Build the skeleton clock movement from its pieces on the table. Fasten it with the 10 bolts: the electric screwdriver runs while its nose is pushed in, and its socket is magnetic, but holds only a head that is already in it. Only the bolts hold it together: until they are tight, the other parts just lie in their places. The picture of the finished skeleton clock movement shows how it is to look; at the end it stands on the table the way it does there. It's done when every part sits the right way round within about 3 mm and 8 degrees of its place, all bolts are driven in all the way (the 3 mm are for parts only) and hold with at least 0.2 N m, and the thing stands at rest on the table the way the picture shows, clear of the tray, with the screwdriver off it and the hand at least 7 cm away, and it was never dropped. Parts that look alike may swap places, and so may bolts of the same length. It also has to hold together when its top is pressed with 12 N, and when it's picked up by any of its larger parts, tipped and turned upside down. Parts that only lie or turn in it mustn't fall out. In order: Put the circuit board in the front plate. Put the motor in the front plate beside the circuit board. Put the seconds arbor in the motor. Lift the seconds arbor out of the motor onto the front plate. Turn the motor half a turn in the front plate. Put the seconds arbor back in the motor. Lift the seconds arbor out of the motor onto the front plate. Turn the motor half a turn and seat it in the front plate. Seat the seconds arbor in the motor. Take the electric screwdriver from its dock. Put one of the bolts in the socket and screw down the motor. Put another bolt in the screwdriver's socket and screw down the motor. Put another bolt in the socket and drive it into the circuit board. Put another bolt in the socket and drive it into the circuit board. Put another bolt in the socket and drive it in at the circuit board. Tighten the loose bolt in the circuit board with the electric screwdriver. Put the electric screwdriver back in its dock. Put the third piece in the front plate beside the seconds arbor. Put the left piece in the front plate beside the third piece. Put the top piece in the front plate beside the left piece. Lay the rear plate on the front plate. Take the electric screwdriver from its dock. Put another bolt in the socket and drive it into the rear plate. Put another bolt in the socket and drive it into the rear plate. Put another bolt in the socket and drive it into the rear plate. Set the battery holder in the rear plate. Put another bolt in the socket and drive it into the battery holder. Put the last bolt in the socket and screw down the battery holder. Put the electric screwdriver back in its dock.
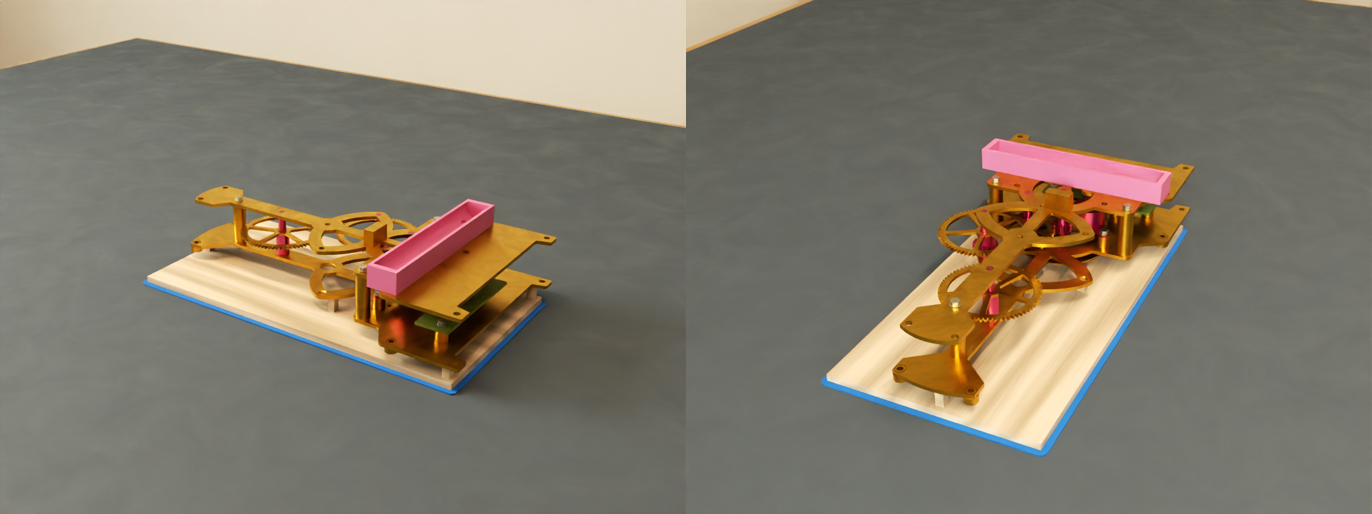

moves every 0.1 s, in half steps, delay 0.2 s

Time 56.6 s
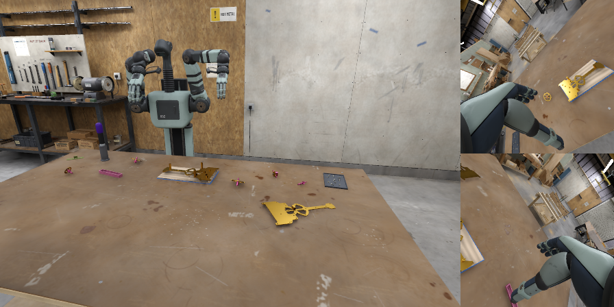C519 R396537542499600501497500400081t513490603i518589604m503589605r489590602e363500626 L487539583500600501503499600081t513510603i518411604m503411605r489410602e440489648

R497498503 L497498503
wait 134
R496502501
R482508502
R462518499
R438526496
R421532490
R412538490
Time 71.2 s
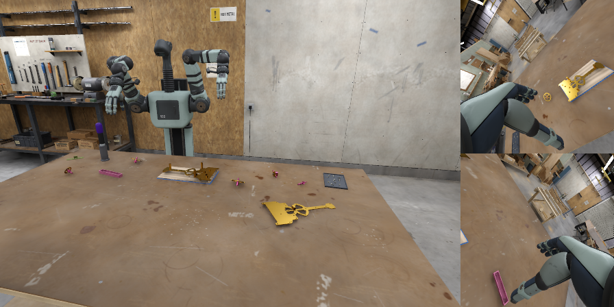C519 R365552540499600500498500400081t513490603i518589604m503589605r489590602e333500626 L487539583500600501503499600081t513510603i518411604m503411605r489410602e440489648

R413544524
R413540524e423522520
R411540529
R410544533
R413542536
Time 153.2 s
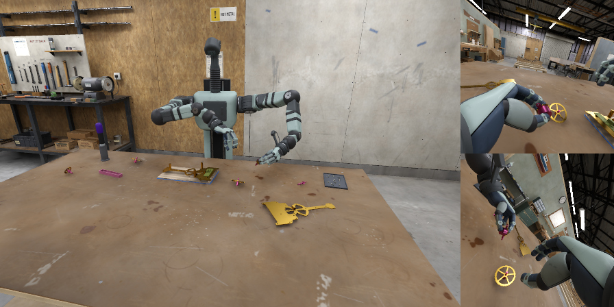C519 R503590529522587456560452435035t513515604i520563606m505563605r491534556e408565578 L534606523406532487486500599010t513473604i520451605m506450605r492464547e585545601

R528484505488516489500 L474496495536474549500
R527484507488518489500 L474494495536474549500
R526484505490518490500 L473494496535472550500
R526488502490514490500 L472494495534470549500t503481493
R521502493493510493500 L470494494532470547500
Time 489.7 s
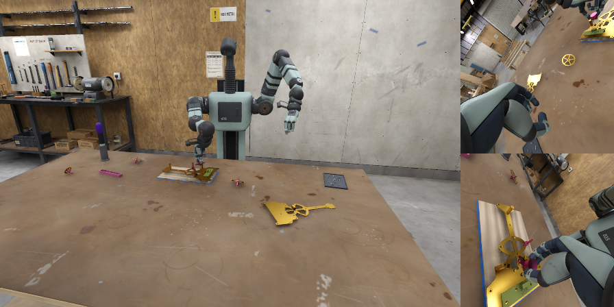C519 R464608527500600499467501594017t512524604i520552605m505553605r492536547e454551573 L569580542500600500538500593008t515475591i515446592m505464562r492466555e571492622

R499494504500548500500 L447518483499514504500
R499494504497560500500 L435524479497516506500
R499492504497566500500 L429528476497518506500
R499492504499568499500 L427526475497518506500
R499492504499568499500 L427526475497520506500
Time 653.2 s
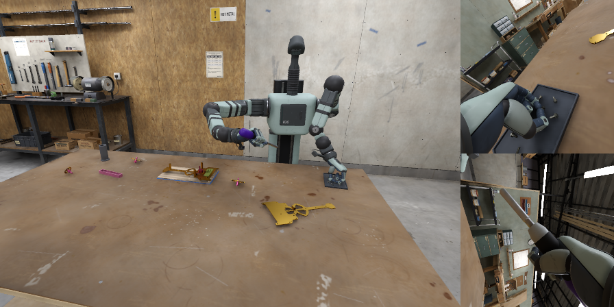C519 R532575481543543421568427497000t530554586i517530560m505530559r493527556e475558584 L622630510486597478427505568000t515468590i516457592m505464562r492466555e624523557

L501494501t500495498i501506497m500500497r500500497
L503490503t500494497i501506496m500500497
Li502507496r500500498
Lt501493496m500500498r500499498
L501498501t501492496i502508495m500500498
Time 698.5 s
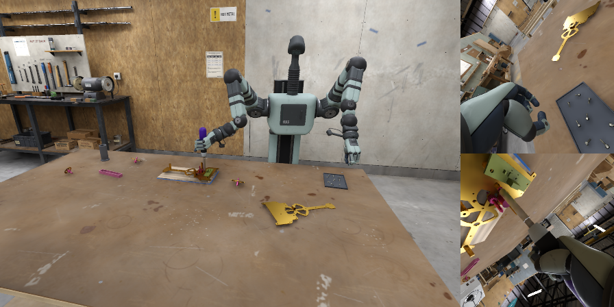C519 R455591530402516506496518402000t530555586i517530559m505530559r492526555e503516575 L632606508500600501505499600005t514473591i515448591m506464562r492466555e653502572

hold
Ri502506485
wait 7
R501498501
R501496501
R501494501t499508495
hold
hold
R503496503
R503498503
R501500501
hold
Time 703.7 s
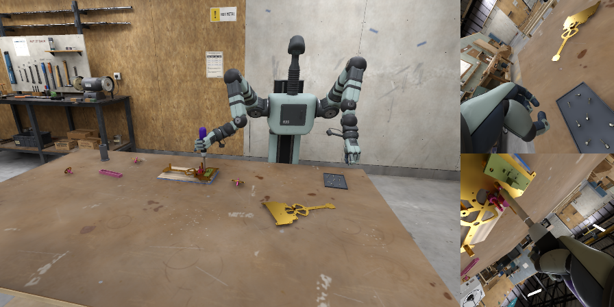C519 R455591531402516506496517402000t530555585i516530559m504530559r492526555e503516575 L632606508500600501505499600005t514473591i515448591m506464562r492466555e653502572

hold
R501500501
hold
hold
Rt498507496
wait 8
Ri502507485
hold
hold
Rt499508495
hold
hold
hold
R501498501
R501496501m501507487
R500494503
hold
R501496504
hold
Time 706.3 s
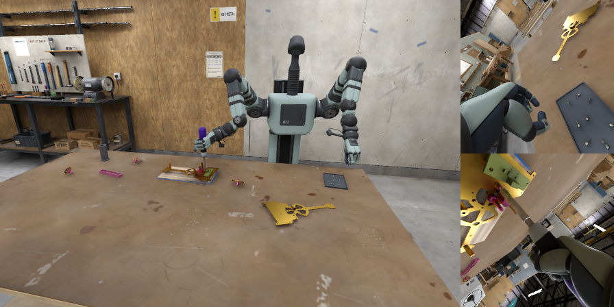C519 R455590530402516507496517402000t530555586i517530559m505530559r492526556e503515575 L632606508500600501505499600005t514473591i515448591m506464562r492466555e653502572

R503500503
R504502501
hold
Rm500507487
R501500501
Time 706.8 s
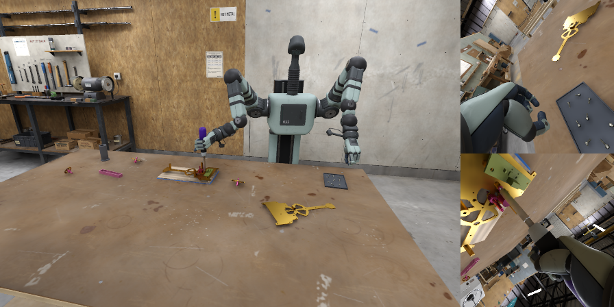C519 R455591531401516507496517402000t530555586i517530559m505530559r492526555e504516575 L632606508500600501505499600005t514473591i515448591m506464562r492466555e653502572

hold
Rt498508494
hold
hold
hold
hold
hold
Rm500507487
hold
Rt498507496i501507486
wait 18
Ri502506485
hold
Rr499510483
hold
R501500501
R501504501
hold
R501504501
hold
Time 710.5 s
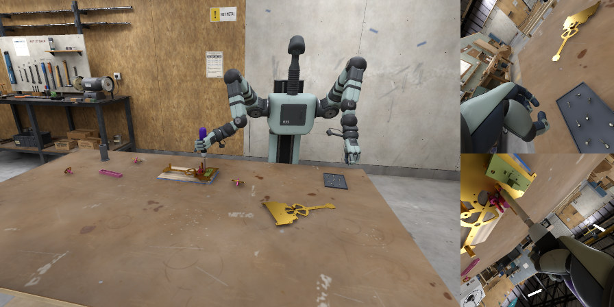C519 R455591531402516506496517402000t530555586i517530559m505530559r492526555e504516575 L632606508500600500505499600005t514473591i515448591m506464562r492466555e653502572

R501504501
R501506501
hold
Rr500510484
R501506501
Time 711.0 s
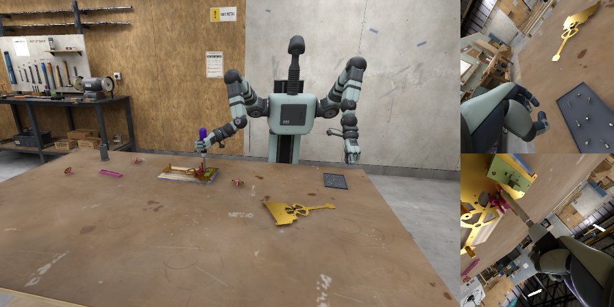C519 R455591531402516506496517402000t530555586i517530559m504530559r492526555e504516574 L632606508500600500505500600005t514473591i515448591m506464562r492466555e653502572

hold
hold
hold
R500506500i501507485
hold
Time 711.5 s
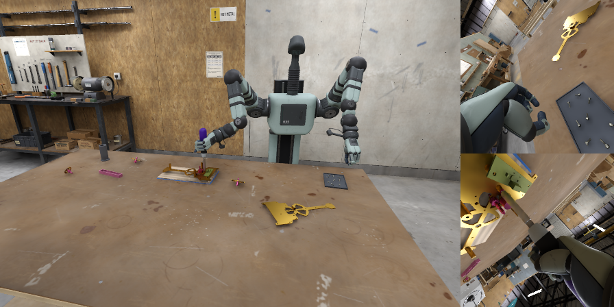C519 R455592531402516506496517402000t530555586i517530560m504530559r492526555e504517574 L632606508500600501505499600005t514473591i515448591m506464562r492466555e653502572

R500506503
R500506503
hold
R501506501
Rt499507495
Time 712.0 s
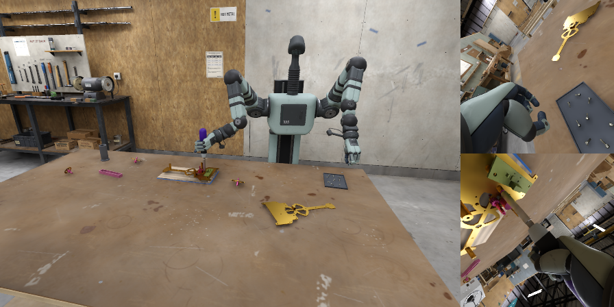C519 R455592531402516506497517402000t530555586i516530559m504530559r492526555e503517574 L632606508500600501505499600005t514473591i515448591m506464562r492466555e653502572

R501506501
hold
hold
hold
R501506501
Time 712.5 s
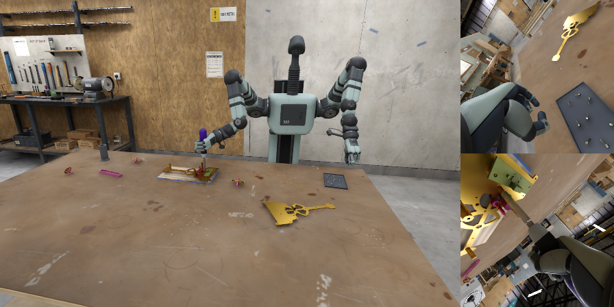C519 R455592531402516506497517402000t530555586i516530559m504530559r492526555e504517574 L632606508500600500505499600005t514473591i515448591m506464562r492466555e653502572

Rr499510484
hold
R499508501i502506485
Rt498506496
R500506503
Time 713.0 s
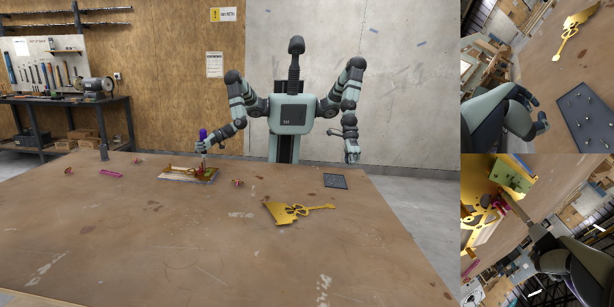C519 R455592531402516506497517402000t530555586i517530559m504530559r492526555e504517574 L632606508500600500505500600005t514473591i515448591m506464562r492466555e653502572

hold
R501506501
R501506501
hold
hold
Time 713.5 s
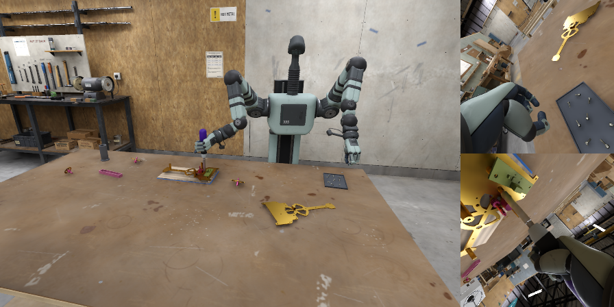C519 R455593531402516506497517402000t530555586i517530559m504530559r492526555e504517574 L632606508500600501505499600005t514473591i515448591m506464562r492466555e653502572

Rm501507487r500510484
R501506501
hold
R500508503t499507496
hold
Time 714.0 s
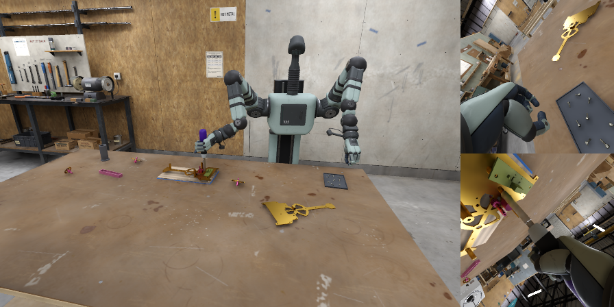C519 R455593531401516506497517402000t530555586i517530559m505530559r492526555e504517573 L632606508500600500505500600005t514473591i515448591m506464562r492466555e653502572

hold
hold
R501506501
Rt498508495
hold
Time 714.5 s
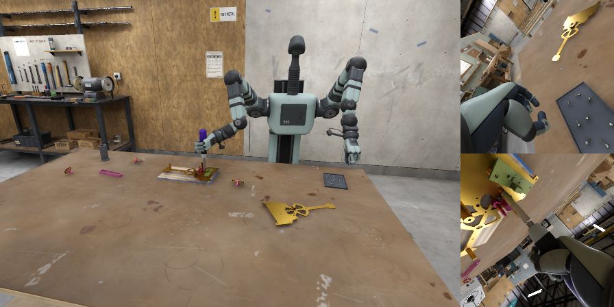C519 R455593531402516506497517402000t530554586i517530560m505530559r492526555e504517573 L632606508500600500505500600005t514473591i515448591m506464562r492466555e653502572

hold
hold
Re701508418
Rr500510485
hold
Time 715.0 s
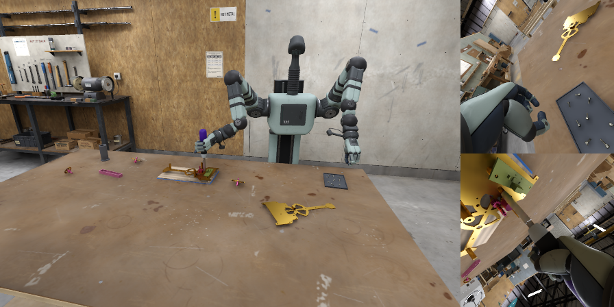C519 R455593531402517506497517402000t530555586i517530559m505530559r492526555e512516570 L632605509500600500505500600005t514473591i515448591m506464562r492466555e653502572

R501508499
R499510501500500500500
R500510503t499508494
R501508501
Rm500506486
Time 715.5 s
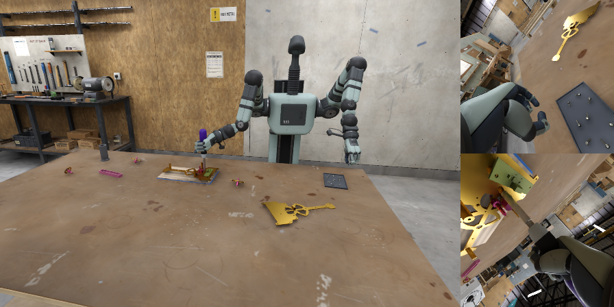C519 R455593531401516506497517402000t530555586i517530559m505530559r493526555e528517564 L632606508500600500505500600005t514473591i515448591m506464562r492466555e653502572

hold
hold
hold
hold
Rr499510484
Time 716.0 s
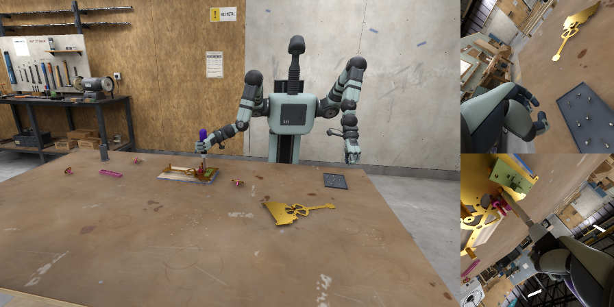C519 R455593531401516506497518402000t530555585i517530559m505530559r493526555e528517564 L632606508500600500505500600005t514473591i515448591m506464562r492466555e653502572

hold
hold
hold
Rt498508495
hold
hold
hold
Rm500507487
hold
hold
hold
hold
Ri501507485
Rm501507487
hold
hold
hold
hold
hold
hold
Rr500510485
hold
hold
hold
hold
hold
Rm500507487
hold
Ri502507485
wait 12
Rm501507487
hold
Rt498508495
hold
hold
hold
hold
Rr499510484
Rm500507487
R501500501 L497500500500502500500
R500482500 L496502499501508501500
R500456500 L493506499501514504500
R504426499499498501500 L493510499500520506500
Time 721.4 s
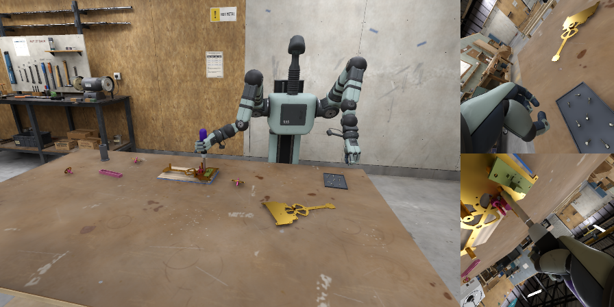C519 R455592531402516506497518402000t530555586i517530560m505530559r492526555e529516565 L631606508500600501508499600005t514473591i515448591m506464562r492466555e654503572

R521418495497492494500 L491510497502524507500
R549436486493478482500r500510484 L490508496502526507500
R574462469491464472500e467434598 L490510496502528507500
R583484457489456465500 L490510493503530508500
R588494452488452463500 L489512492503530508500
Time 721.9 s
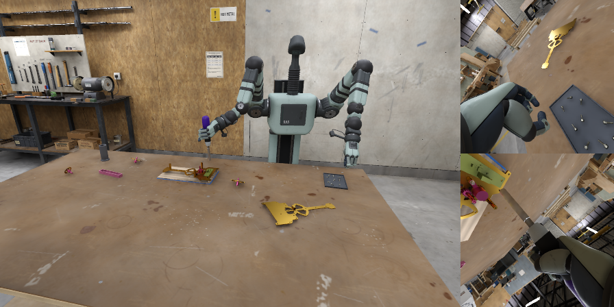C519 R464576526404527491513514402000t530555586i517530559m505530559r493526555e528498584 L628609506495600503530498595005t514473591i515448591m506464562r492466555e661507569

R591498449488450463500 L486512492502528507500
R592500450487450462500 L487512493503528508500
R590500456487450462500 L486512495503528508500
R585502457489452462500 L486512495502528507500
R587506456489452462500 L484512493502530507500
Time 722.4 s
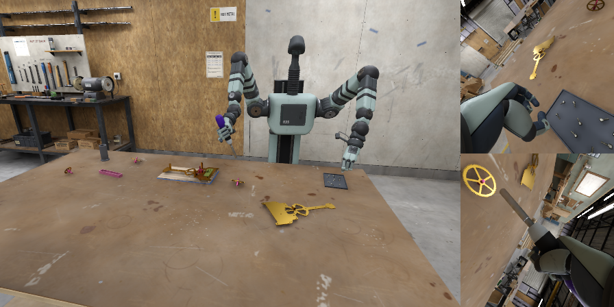C519 R489577511431551448556492417000t530555586i517530559m505530559r493526555e507497600 L625613504489599509555499584005t514473591i515448591m506464562r492466555e667514564

R591506454487450462500 L486514492503530508500
R590502456487450462500 L487516493503528508500
R587502453489450462500 L487514493503528508500
R584504453489452462500r499510484 L487512493503528508500
R584504453488452463500 L487512493503528508500
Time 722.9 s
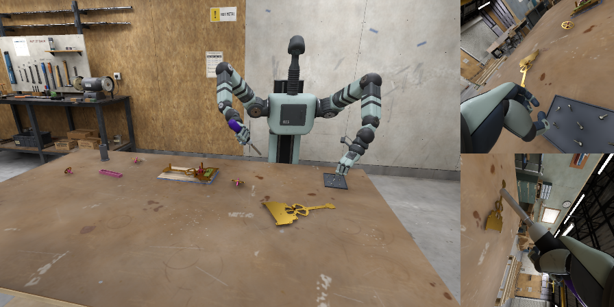C519 R514579497480559422578461451000t530555586i517530559m505530559r493526555e490511595 L620616502486598515575501566005t514473591i515448591m506464562r492466555e668523558

R582504452488452463500 L487514496502528507500
R580506455489454465500 L489518497502524507500
R566510463492462470500 L493522499501512504500
R552506472492470476500 L499522501501504501500
R538500481494478483500 L501518504
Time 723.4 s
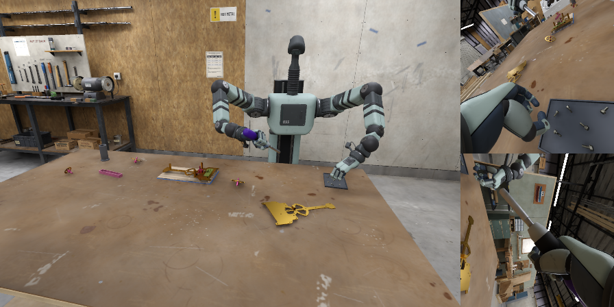C519 R536580484530549418575435488000t530555586i517530559m505530559r492526555e488533576 L617621501484597520588504548005t514473591i515448591m506464562r492466555e667532553

R524500490497486489500 L501512504
R511498497
hold
Rm500507488
hold
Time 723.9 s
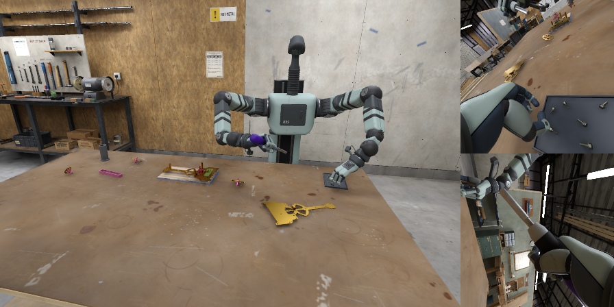C519 R542581481543543421569428498000t530555586i517530559m505530559r492526555e490542569 L617624501484597521588504548005t514473591i515448591m506464562r492466555e667534552

hold
R501498501501500501500
Ri501507485
R501496504
hold
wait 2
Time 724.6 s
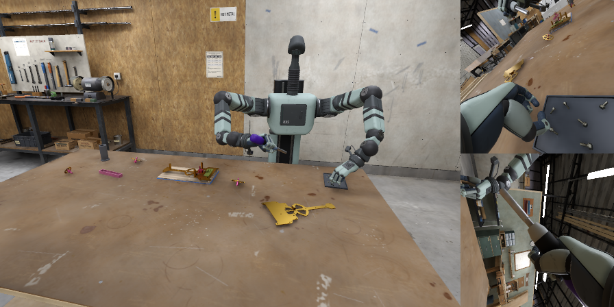C519 R542581481543544421569428498000t530555586i516530559m504530559r492526555e490542569 L617624501484597521588504548005t514473591i515448591m506464562r492466555e667534552

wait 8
Rm501507488
Rt499507495
L500502506
L497504509
Rt498507496 L496508513
L493512519
L495514517497500500500
L496514510
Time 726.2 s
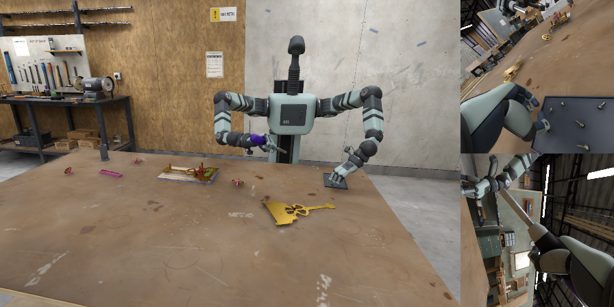C519 R542581481543544421569428498000t530555586i516530559m505530559r492526555e490542569 L616626502484597521588504548005t514473591i515448591m506464562r492466555e666534552

L499512504
hold
Rm500507487
hold
Ri502506485
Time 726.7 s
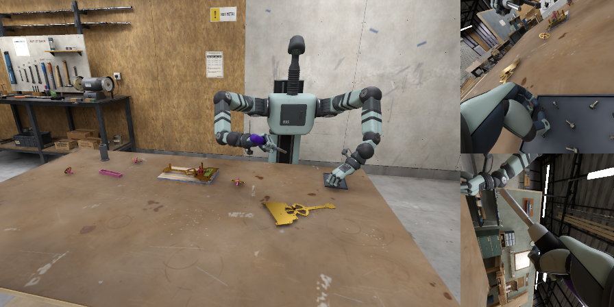C519 R542581481543544421569428498000t530555586i516530559m505530559r492526555e490542569 L615629504484597519588505548005t514473591i515448591m506464562r492466555e666535551

hold
L501502501
L501504501
L500504503
L500502503
Rt498507495 L501502504
Lt500501500
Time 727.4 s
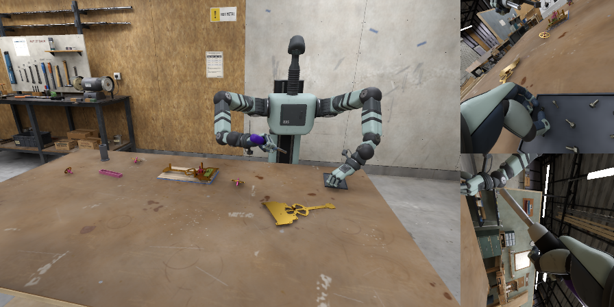C519 R542581481543544421569428498000t530555586i517530559m505530559r492526555e490542569 L615630504484597519588505548004t514473590i515448591m506464562r492466555e666536551

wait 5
Rr499510485 Lt500502501
Ri501507485 Lt500500501i500501500
Rt498506496 Lt500496501i500504501
Rm500507487
Li501505500
L500494500t500497500i501506499
Li501506499
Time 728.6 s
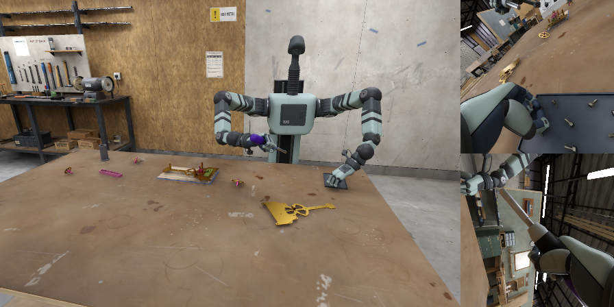C519 R542581481543544421569428498000t530555585i516530559m505530559r492526555e490542569 L615630504484597519588505548000t515469590i515451592m506464562r492466555e666536551

L500502503t500497500
Lt500497500
Lt500500499
L501500501t501498498i501504498r500500499e489504495
L501498501t501494496i501507495m500500498r500500498
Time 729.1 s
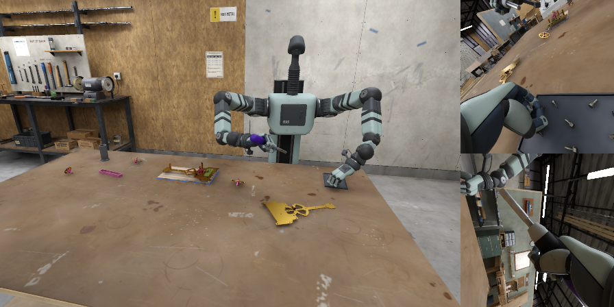C519 R542581481543544421569428498000t530555585i516530559m504530559r492526555e490542569 L615630504484597519588505548000t514467591i516456592m506464562r492466555e666536551

L501496501t502490494i502510493m500500497r500500497
L501494501t502488493i503511492
L501492501i503512492m500500497r500500498
Ri502507486 L501492501r500500498
Rt499506497 Lm500500497r500500498
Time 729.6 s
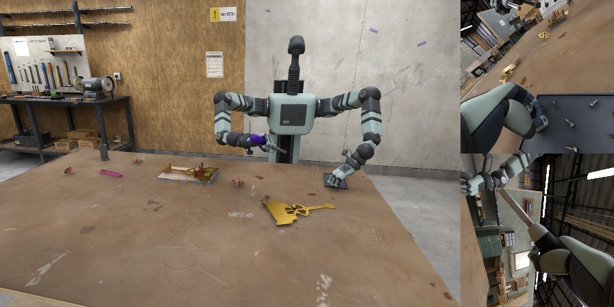C519 R542581481543544421569428498000t530555585i516530559m504530559r492526555e490542569 L615629504484597519588505548000t515467590i516457591m506464558r492466552e665535551

Lr500500498
Lm500500497r500500498
Lr500499498
hold
Lt501488493m500499499
R503498503t498507495 L500492503r500499499
R506498503 L500480503m500499499
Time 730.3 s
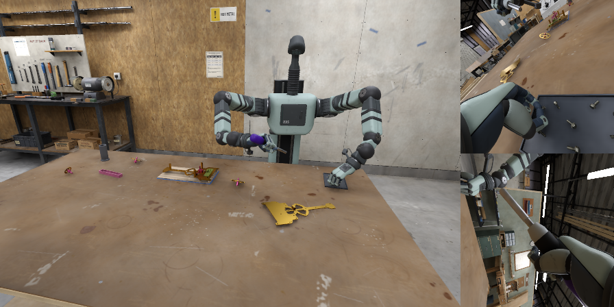C519 R542581481543544421569428498000t530555586i517530559m505530559r492526555e490542569 L615629504484597520588505548000t515467590i516457592m506463554r492465548e665535551

R509500503 L500476503501498501500
R511500503 L500478503504494501500r500499499
R516502504 L500486506506488503500
R518504504 L500490506507484504500
R523506502 L501492504507482507500
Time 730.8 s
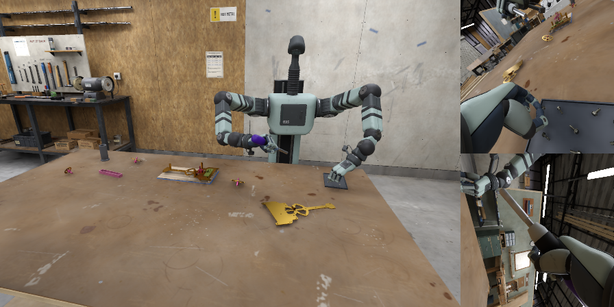C519 R544582480543544421569428498000t530555586i517530559m505530559r492526555e491542568 L615624504482596521585504552000t515467590i516457592m506462553r492464547e666532553

R526506502 L500494506509478508500
R527506504 L499496507510478507500i503512491
R526504505 L500494506510478507500
R526504505 L500492506510478507500
R527508504501498501500 L500492506510478507500
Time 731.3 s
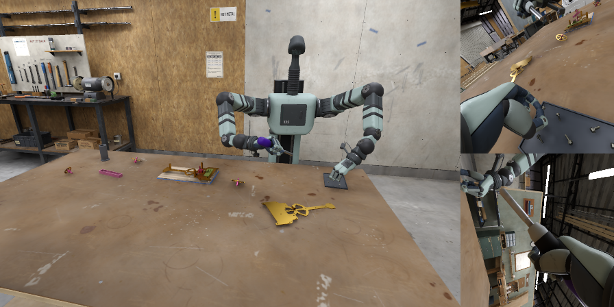C519 R551584480543544421569428498000t530555586i517530559m505530559r492526555e494542566 L615623505470592525572504569000t515467590i516457592m506462553r492464547e669531554

R527510504 L500492506509478505500
R527508504 L499494507510478507500
R528508505 L499494507510478507500
R528506502t498506496 L499492507510478507500
R528506502 L499490507510478507500
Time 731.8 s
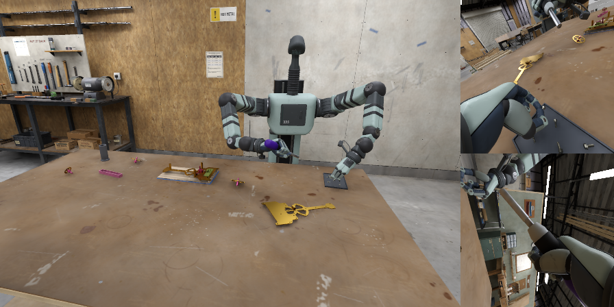C519 R558587481543544421570428498000t530555586i517530559m505530559r492526555e497543563 L614621506461588527558501582000t515467590i516457592m506462553r492464547e673530556

R526506502r500510484 L499492507510478507500
R524506504 L499494507509478505500
R524506504 L502494507510478504500
R524508504 L500492508510478507500
R526508505i501507486 L499492507510478507500
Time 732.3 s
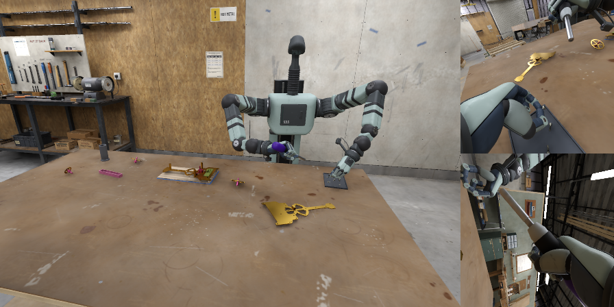C519 R565589480543544421570428498000t530555585i517530559m505530559r493526555e501545561 L614619507450583526539495592000t515467590i516457592m506462553r492464547e676528559

R527506504 L499492507510478507500
R527506504 L497492509510478507500
R524506504 L499492507510478507500
R524506504 L499492507510478507500t501488494
R526506505e510516493 L499494507509476505500
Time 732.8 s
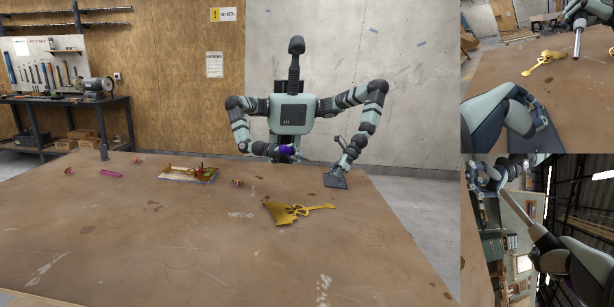C519 R572592481543544421570428498000t530555585i516530559m505530559r493526555e505546558 L613617509440577522520488597000t515467590i516457592m506462553r492464547e678527561

R526506505 L499494507509478505500
R524506504 L499492507511478505500
R527504504 L497490506510478507500
R527506504r499510485 L497492509510478507500
R526506502 L497492509510478507500
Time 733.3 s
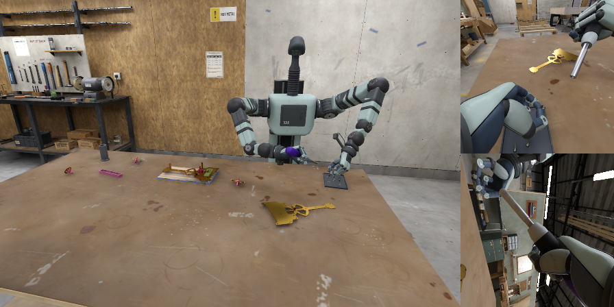C519 R579594481544544421569428498000t530555585i516530559m505530559r493526555e508549556 L612616510432571515500479598000t515467590i516457592m506462553r492464547e679525563

R523506502 L497492509510478507500
R523508505 L499494507509478505500i503512490
R521508507 L499494507509478505500
R520506508 L499494507509480505500
R516506510 L499494507507484504500
